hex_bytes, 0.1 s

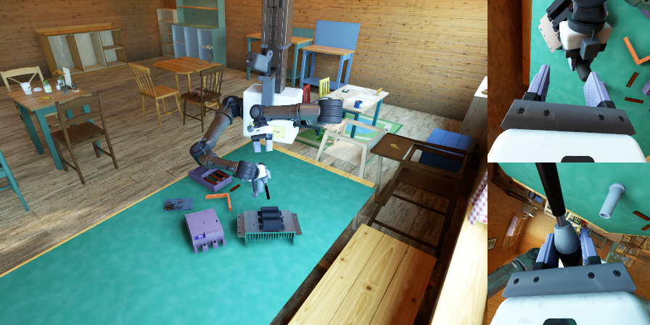R 104 805 1177, 54 59 60, -82 53 23, 37. L 95 665 1196, 10 86 -50, -73 41 55, 60. Base. Camera 1024, 0 53 85, 100 0 0

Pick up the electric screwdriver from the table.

7E87EB7518D578C8BFFF68318908378398118465D9800800800
